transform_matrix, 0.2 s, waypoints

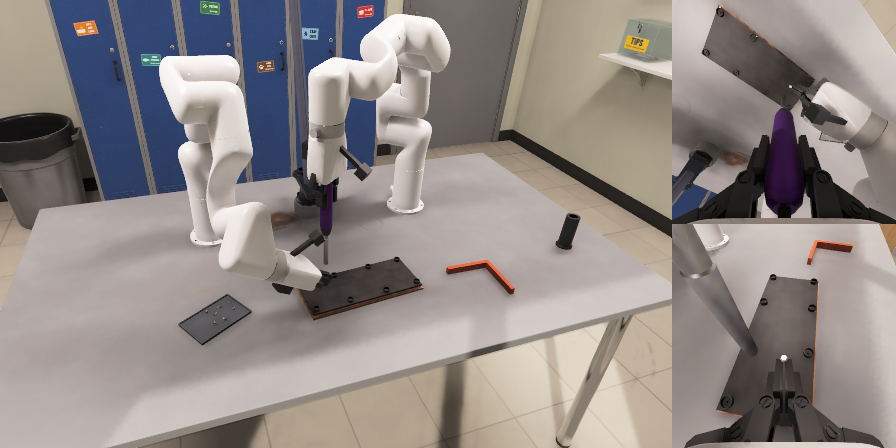R 458 -96 88, -21 79 -58, 97 26 0, 2. L 422 -75 299, 0 0 -100, 64 -76 0, 30. Camera 1318 -363 816, -80 28 -54, 32 95 2
right matrix: -0.153 0.965 -0.211 0.458 0.557 0.261 0.788 -0.096 0.816 0.003 -0.578 0.088; gripper: 0.002
left matrix: 0.764 0.645 -0.003 0.422 0.645 -0.764 0.004 -0.075 0.000 -0.005 -1.000 0.299; gripper: 0.030

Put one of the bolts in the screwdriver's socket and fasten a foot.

right matrix: -0.156 0.966 -0.208 0.457 0.557 0.260 0.789 -0.093 0.816 0.007 -0.578 0.089; gripper: 0.000
left matrix: 0.764 0.645 -0.002 0.421 0.645 -0.764 0.004 -0.075 0.001 -0.005 -1.000 0.300; gripper: 0.000
